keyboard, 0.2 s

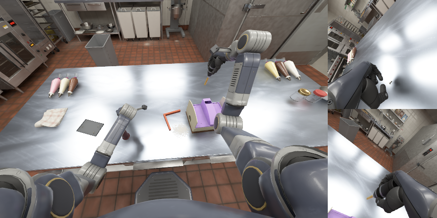R 257 345 516, -1 99 14, -7 -14 99, 28, tips 15 27 124, 23 69 125, 6 69 124, -10 43 56, -22 41 51. L -255 646 396, -17 98 -8, 50 1 -86, 3, tips 17 -34 106, 18 -60 108, 6 -43 74, -10 -40 66, -21 -39 59. Base. Camera 675, 0 80 59, 100 0 0

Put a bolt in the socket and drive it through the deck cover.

R> x15 L> d4 f7 w1 e10
